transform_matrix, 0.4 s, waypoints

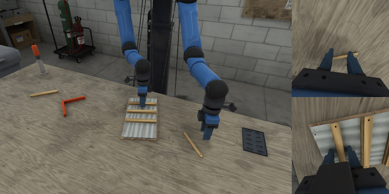R 480 134 31, 0 -1 -100, 93 37 -1, 40. L 614 498 73, 0 0 -100, 93 37 0, 40. Base. Camera 1240 503 665, -74 -34 -58, -42 91 1
right matrix: -0.372 0.928 -0.003 0.480 0.928 0.372 -0.010 0.134 -0.008 -0.006 -1.000 0.031; gripper: 0.040
left matrix: -0.367 0.930 0.001 0.614 0.930 0.367 0.003 0.498 0.002 0.002 -1.000 0.073; gripper: 0.040
base: 0.000 0.000 0.000

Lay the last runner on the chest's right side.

right matrix: -0.366 0.931 0.000 0.487 0.931 0.366 -0.006 0.112 -0.006 -0.003 -1.000 0.064
left matrix: -0.366 0.930 0.002 0.614 0.930 0.366 0.001 0.498 0.000 0.003 -1.000 0.073
